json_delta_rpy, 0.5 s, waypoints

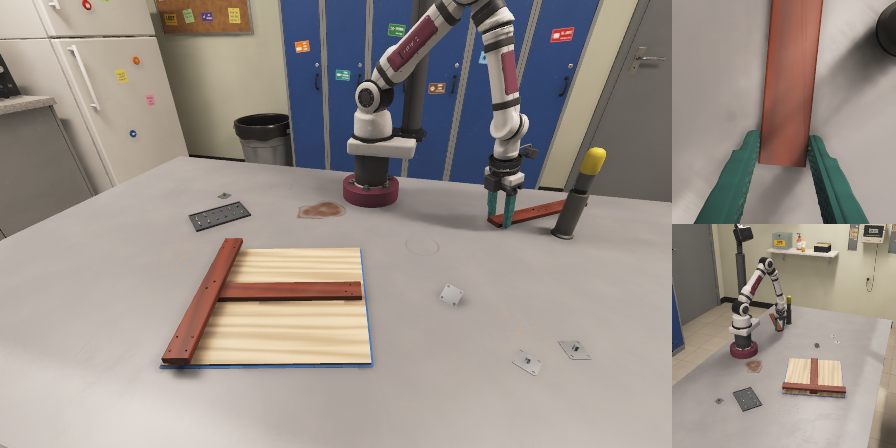R 85 353 18, -12 16 -98, 80 59 0, 40. Camera 867 158 434, -81 -26 -52, -29 96 -2

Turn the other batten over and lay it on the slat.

{"arm": {"position": {"x": -2.5, "y": 1.3, "z": 20.0}, "rotation": {"roll": 0.7, "pitch": 0.0, "yaw": -0.5}, "grip": 0.48}}
